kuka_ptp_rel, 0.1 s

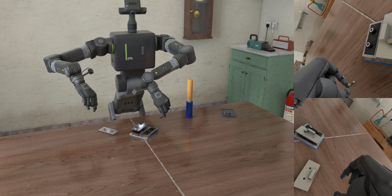R joints 56 71 -52 97 86 -57 -11, 500 -368 152, 0 1 -100, 85 52 1, 18, tips 15 24 125, 15 69 125, 6 44 74, -9 40 66, -21 39 60. L joints 88 8 -109 87 47 -87 87, 516 29 65, -3 33 -94, -100 -8 0, 0, tips 15 -36 124, 16 -59 125, 7 -44 71, -9 -41 62, -21 -39 57. Torso joints 278. Base. Camera 1864 -495 671, -90 29 -33, 31 95 -2

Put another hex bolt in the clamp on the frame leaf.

R: GRIP(17.7)
L: PTP_REL {A1 0.52, A2 -0.55, A3 -1.14, A4 1.16, A5 -0.99, A6 0.35, A7 -2.75}
L: GRIP(0.2)
